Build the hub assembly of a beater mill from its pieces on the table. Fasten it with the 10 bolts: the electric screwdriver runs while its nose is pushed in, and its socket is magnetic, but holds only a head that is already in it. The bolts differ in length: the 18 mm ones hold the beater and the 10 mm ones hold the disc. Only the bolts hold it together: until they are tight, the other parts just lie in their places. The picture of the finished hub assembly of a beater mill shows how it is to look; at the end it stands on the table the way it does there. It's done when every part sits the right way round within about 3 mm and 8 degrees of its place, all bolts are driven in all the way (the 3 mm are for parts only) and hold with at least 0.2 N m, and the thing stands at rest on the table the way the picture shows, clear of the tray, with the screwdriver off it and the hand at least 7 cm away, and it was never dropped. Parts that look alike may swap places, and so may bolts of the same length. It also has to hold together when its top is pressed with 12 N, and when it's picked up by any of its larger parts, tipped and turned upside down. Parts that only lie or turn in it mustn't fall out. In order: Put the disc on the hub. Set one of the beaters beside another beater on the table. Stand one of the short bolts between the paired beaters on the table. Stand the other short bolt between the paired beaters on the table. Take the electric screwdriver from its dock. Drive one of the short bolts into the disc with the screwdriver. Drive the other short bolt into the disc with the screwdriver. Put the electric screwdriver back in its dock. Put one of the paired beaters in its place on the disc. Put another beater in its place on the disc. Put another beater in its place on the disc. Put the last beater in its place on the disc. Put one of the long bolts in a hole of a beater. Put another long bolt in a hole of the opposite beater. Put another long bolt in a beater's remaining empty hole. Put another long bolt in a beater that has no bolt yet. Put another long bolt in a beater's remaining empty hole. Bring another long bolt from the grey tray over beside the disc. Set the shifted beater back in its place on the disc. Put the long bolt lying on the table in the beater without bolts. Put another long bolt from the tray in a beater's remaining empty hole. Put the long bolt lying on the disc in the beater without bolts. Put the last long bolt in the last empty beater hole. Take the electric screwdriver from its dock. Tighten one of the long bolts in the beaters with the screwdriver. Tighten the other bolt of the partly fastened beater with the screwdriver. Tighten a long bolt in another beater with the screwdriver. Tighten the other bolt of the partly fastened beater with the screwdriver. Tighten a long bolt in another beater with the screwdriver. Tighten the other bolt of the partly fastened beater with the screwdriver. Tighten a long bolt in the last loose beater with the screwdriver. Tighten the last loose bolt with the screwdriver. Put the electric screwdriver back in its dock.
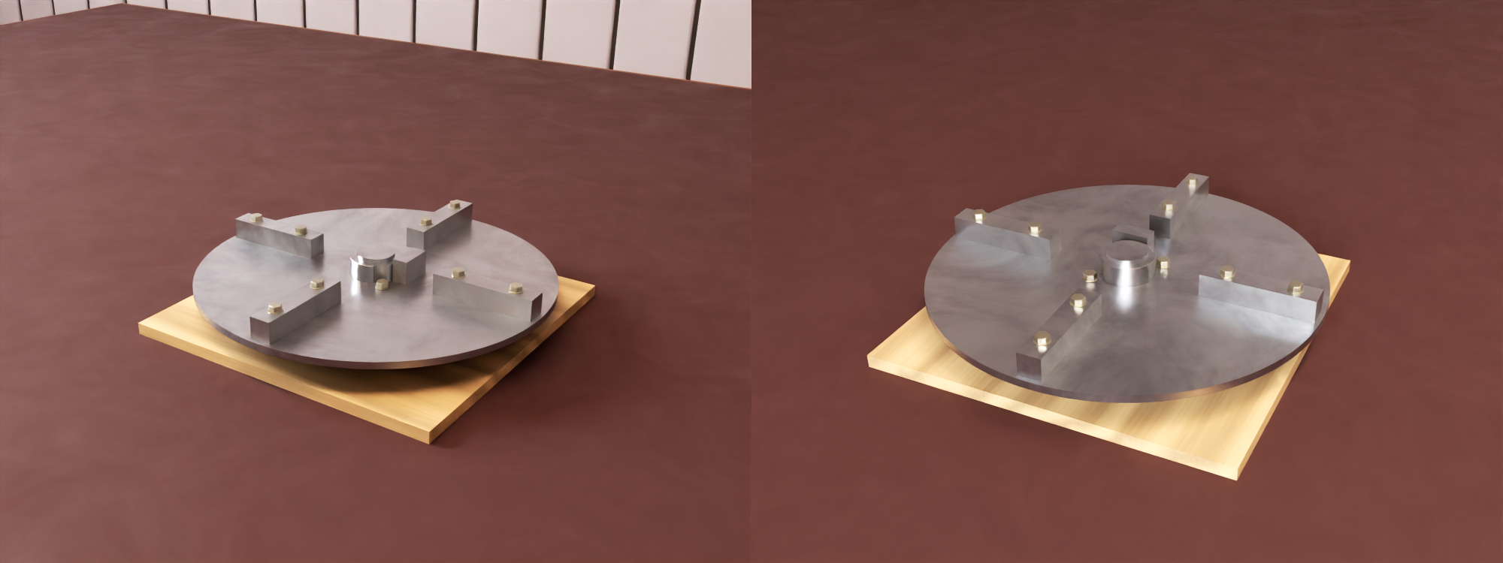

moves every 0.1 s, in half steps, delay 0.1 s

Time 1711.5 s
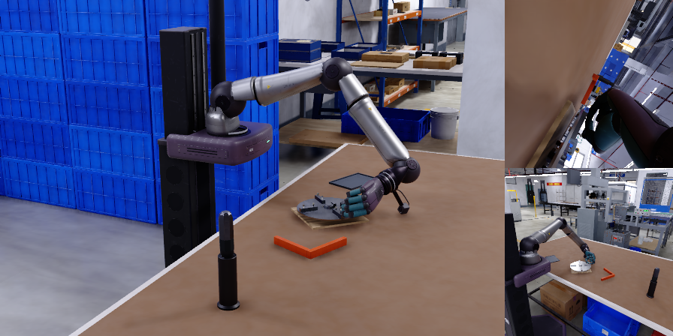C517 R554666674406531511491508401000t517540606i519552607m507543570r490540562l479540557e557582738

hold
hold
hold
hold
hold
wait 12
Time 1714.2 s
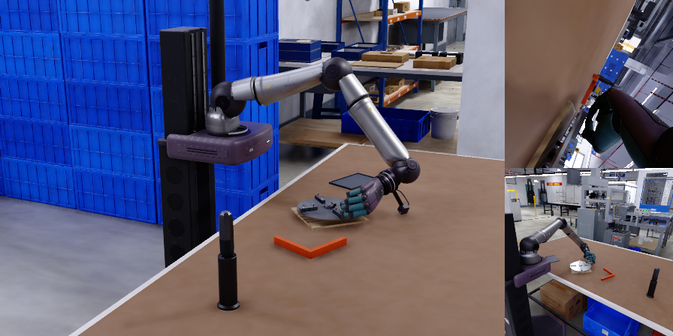C517 R554666674406531511491508401000t517540606i519552607m507543570r490540562l479540557e557582738

hold
hold
hold
hold
hold
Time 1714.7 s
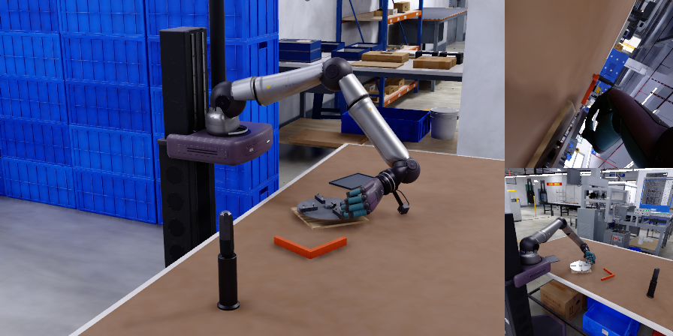C517 R554666674406531511491508401000t517540606i519552607m507543570r490540562l479540557e557582738

hold
hold
hold
hold
hold
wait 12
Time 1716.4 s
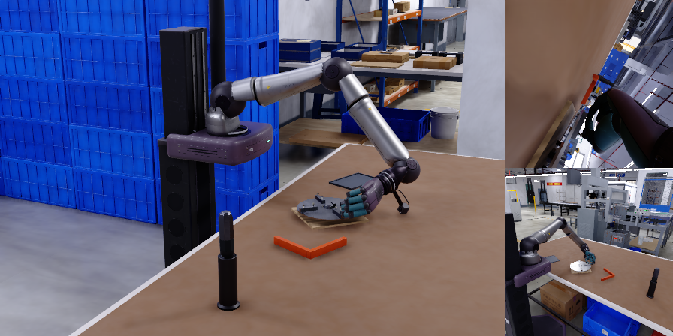C517 R554666674406531511491508401000t517540606i519552607m507543570r490540562l479540557e557582738

hold
hold
hold
hold
hold
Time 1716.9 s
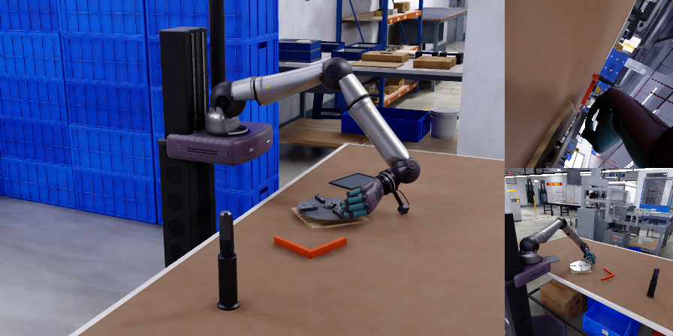C517 R554666674406531511491508401000t517540606i519552607m507543570r490540562l479540557e557582738

hold
hold
hold
hold
hold
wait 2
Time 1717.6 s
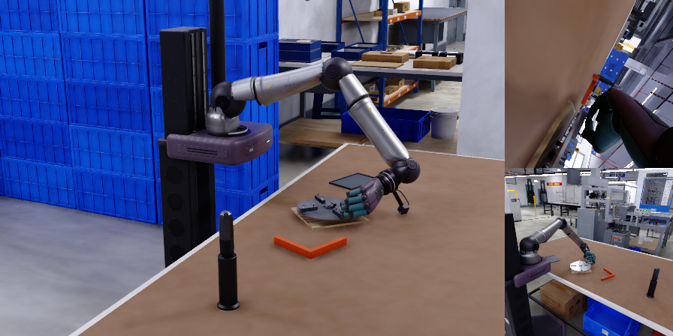C517 R554666674406531511491508401000t517540606i519552607m507543570r490540562l479540557e557582738

hold
hold
hold
hold
hold
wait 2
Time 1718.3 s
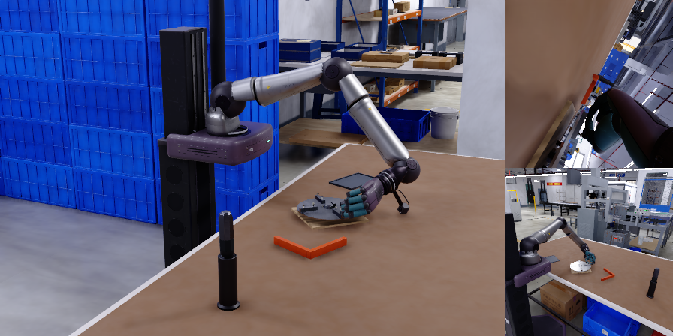C517 R554666674406531511491508401000t517540606i519552607m507543570r490540562l479540557e557582738

hold
hold
hold
hold
hold
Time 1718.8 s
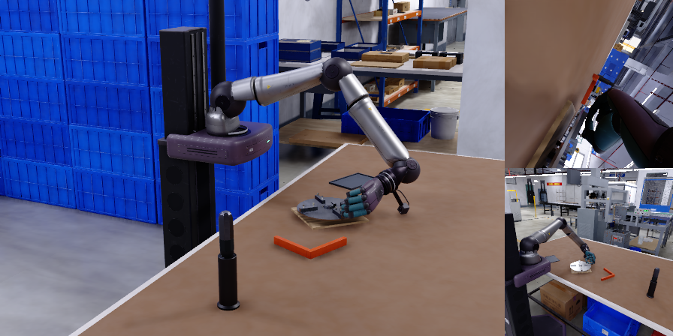C517 R554666674406531511491508401000t517540606i519552607m507543570r490540562l479540557e557582738

hold
hold
hold
hold
hold
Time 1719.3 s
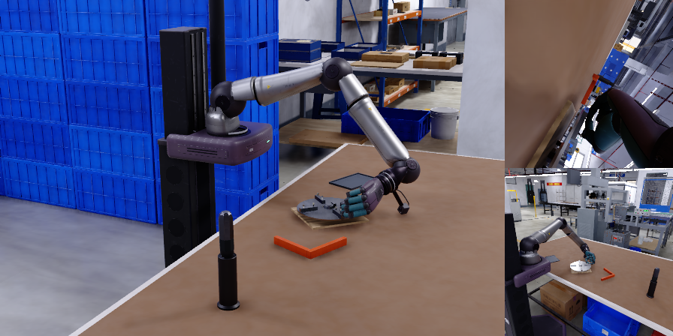C517 R554666674406531511491508401000t517540606i519552607m507543570r490540562l479540557e557582738

hold
hold
hold
hold
hold
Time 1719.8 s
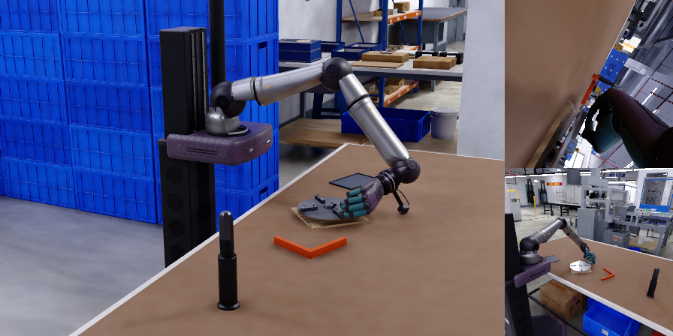C517 R554666674406531511491508401000t517540606i519552607m507543570r490540562l479540557e557582738

hold
hold
hold
hold
hold
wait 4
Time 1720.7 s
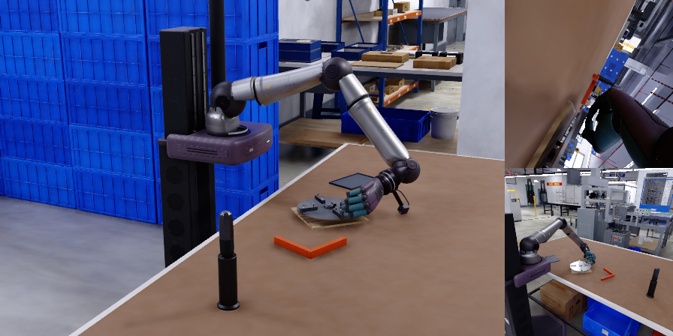C517 R554666674406531511491508401000t517540606i519552607m507543570r490540562l479540557e557582738

hold
hold
hold
hold
hold
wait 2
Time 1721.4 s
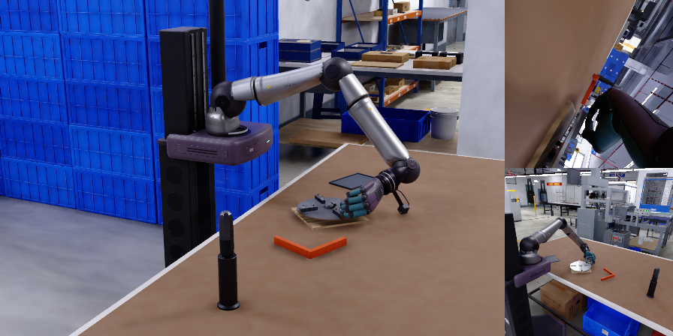C517 R554666674406531511491508401000t517540606i519552607m507543570r490540562l479540557e557582738

hold
hold
hold
hold
hold
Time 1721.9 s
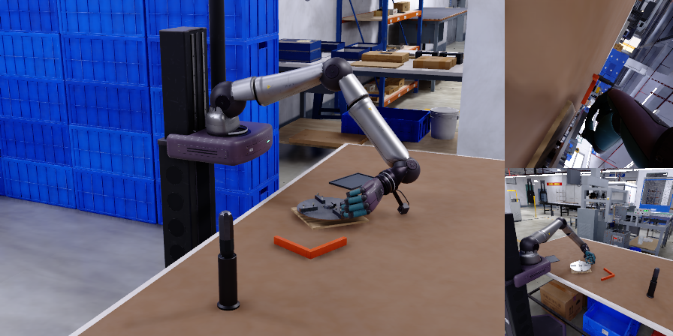C517 R554666674406531511491508401000t517540606i519552607m507543570r490540562l479540557e557582738

hold
hold
hold
hold
hold
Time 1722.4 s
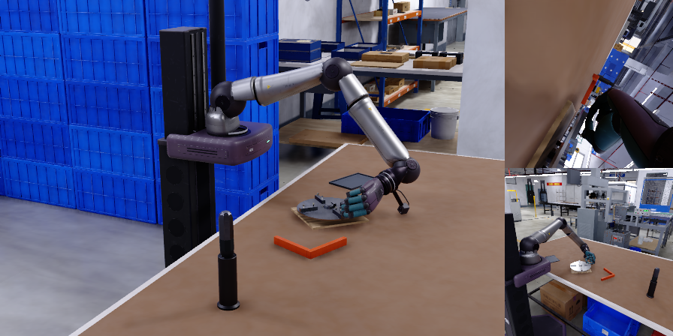C517 R554666674406531511491508401000t517540606i519552607m507543570r490540562l479540557e557582738

hold
hold
hold
hold
hold
